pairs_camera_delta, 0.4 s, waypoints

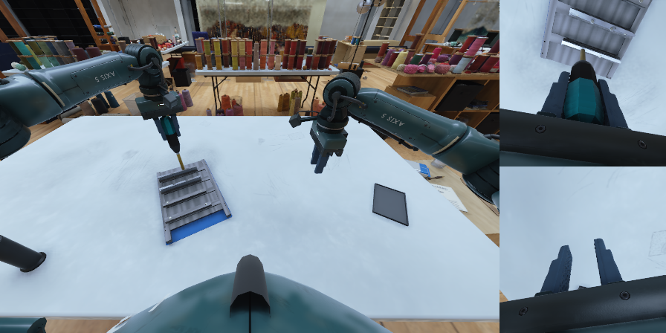R 198 -5 491, 1 75 66, 0 -66 75, 30. L -258 -106 545, -1 74 67, -84 36 -41, 33. Base. Head 0 42. Camera 481, 0 -74 -67

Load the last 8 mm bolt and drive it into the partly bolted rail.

R: position x=+0 y=+0 z=+0 | L: position x=+0 y=+3 z=+3 rotation rx=+0.1 ry=+0.2 rz=-0.1 grip=-33 | base forward=+0 left=+0 turn_left=+0.0
